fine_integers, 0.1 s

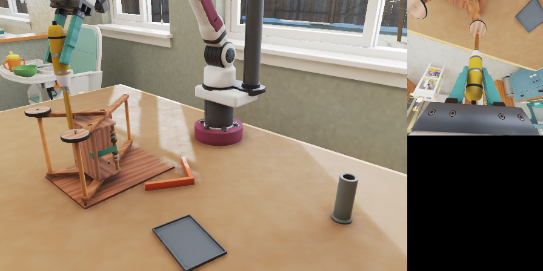R 555 55 1124, 49 13 -86, -26 96 0, 31. Camera 865 758 1261, -66 -64 -40, -69 72 0
55470,5458,112403,-3463,25894,921,3144

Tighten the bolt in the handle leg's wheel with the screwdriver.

55187,5464,112303,-3463,25891,920,116
